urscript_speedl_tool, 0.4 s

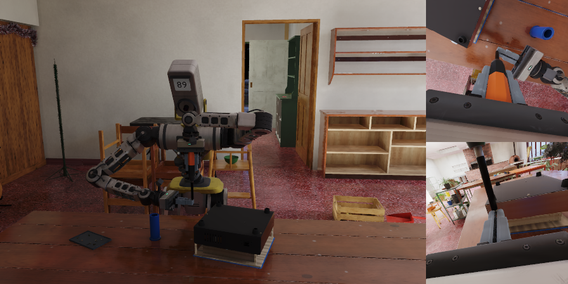R -100 572 1457, 96 2 -27, -27 0 -96, 3. L -92 420 1458, 1 100 -1, -100 1 7, 27. Base. Camera 702, 0 21 98, 100 1 0

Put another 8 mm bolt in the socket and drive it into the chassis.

speedl(in_tool([0.000, 0.000, 0.000, 0.00, 0.00, 0.00]), a=5) # right
rq_move(242) # right
speedl(in_tool([0.002, -0.001, -0.010, 0.00, 0.00, 0.00]), a=5) # left
rq_move(238) # left
set_base([0.000, 0.000, 0.000])
